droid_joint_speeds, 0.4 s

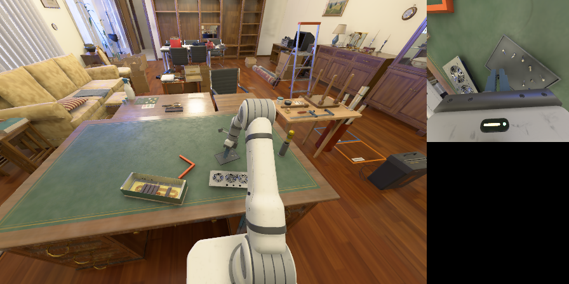R joints 7 49 86 17 65 106, 614 -13 39, -26 31 -92, 78 -49 -39, 6. Torso joints 430. Base. Camera 7 140 709, 74 -9 -66, -12 -99 0

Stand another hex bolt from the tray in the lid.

[0.11, 0.19, -0.15, 0.40, 0.55, -1.22, 0.96, 0.000, 0.000, 0.000, 0.000]
